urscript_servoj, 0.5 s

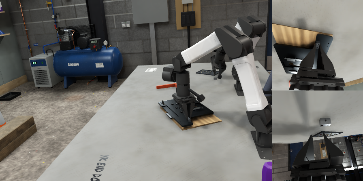R joints -57 -22 153 6 107 17, 179 -555 28, 10 -71 -70, 99 15 -1, 35. L joints 31 19 101 60 90 -32, 340 160 40, 0 0 -100, 89 46 0, 10. Camera 276 1222 540, 25 -91 -32, -97 -23 -10
servoj([-0.9974, -0.3783, 2.6733, 0.0982, 1.8756, 0.2986]) # right
rq_move(136) # right
servoj([0.5388, 0.3340, 1.7576, 1.0484, 1.5734, -0.5540]) # left
rq_move(222) # left

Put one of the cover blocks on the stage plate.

servoj([-0.9980, -0.3790, 2.6750, 0.0974, 1.8762, 0.2991]) # right
servoj([0.5380, 0.3432, 1.7568, 1.0486, 1.5732, -0.5542]) # left
rq_move(171) # left
